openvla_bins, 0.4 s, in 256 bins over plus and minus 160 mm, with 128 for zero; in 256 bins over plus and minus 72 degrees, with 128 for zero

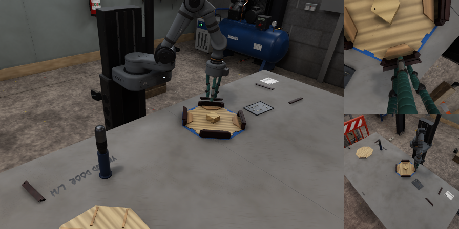R 218 -98 1440, -4 86 52, -90 19 -39, 32. Base. Camera 715, 4 -85 -52

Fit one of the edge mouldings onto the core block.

129 135 130 128 128 128 46 128 128 128
